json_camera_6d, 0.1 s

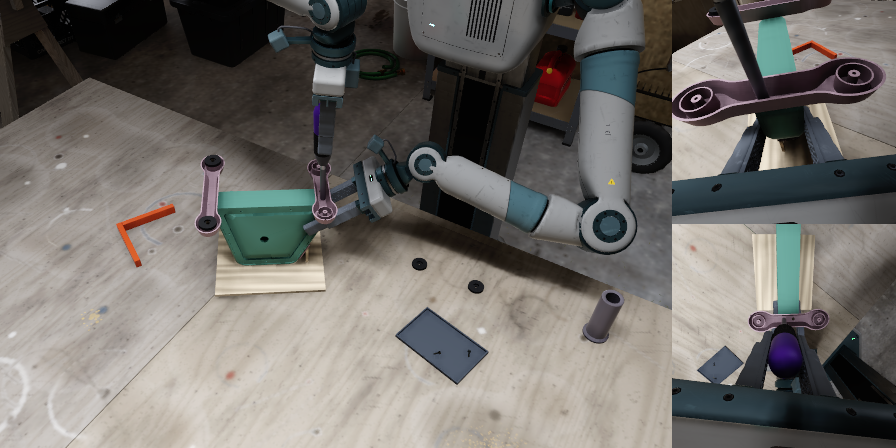R -17 -148 1076, -7 67 74, 7 -74 67, 33. L -51 -11 1234, -86 41 30, -9 -70 71, 47. Base. Camera 976, 0 -72 -70
{"right": {"position": [-0.017, -0.148, 1.076], "rotation": [-0.996, -0.093, -0.004, 0.066, -0.735, 0.674], "gripper": 0.033}, "left": {"position": [-0.051, -0.011, 1.234], "rotation": [-0.500, -0.581, -0.642, -0.089, -0.703, 0.705], "gripper": 0.047}, "base": [0.000, 0.000, 0.000]}

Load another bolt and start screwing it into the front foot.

{"right": {"position": [-0.016, -0.147, 1.074], "rotation": [-0.994, -0.051, -0.095, -0.028, -0.725, 0.688], "gripper": 0.023}, "left": {"position": [-0.053, -0.011, 1.235], "rotation": [-0.512, -0.586, -0.628, -0.075, -0.698, 0.713], "gripper": 0.037}, "base": [0.000, 0.000, 0.000]}
